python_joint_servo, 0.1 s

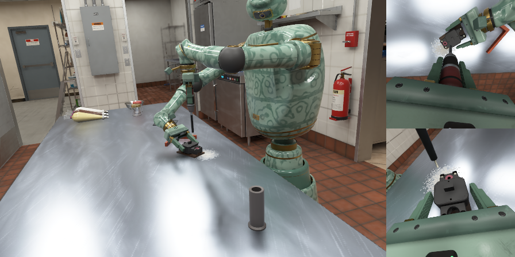R joints 73 19 -98 51 -57 83 -135, 486 -25 35, -41 78 -48, 89 46 0, 80. L joints 100 10 -83 91 131 -119 -76, 469 -8 248, 1 0 -100, -29 -96 0, 34. Torso joints 292. Base. Camera 804 1164 480, -27 -92 -28, -95 30 -8
right.servo_j([1.275, 0.323, -1.702, 0.886, -0.999, 1.450, -2.359])
right.gripper.move(0.080)
left.servo_j([1.751, 0.181, -1.451, 1.580, 2.292, -2.085, -1.327])
left.gripper.move(0.034)
torso.move(0.292)
base.move(0.000, 0.000, 0.000)

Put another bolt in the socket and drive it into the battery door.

right.servo_j([1.256, 0.301, -1.703, 0.837, -1.002, 1.462, -2.391])
left.servo_j([1.703, 0.201, -1.455, 1.587, 2.237, -2.070, -1.353])
left.gripper.move(0.024)
